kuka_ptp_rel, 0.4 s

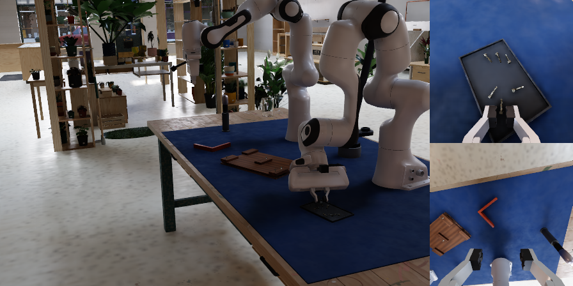R joints 0 -1 -10 120 0 61 0, 591 -454 330, 0 0 -100, -17 -99 0, 50. L joints -23 21 20 153 -103 49 -12, 416 446 25, 19 67 -72, 96 -27 0, 12. Camera 1180 1678 610, -30 -92 -26, -95 32 -3

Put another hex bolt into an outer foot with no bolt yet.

L: PTP_REL {A1 0.15, A2 0.86, A3 -0.21, A4 -0.33, A5 -0.80, A6 0.28, A7 0.47}
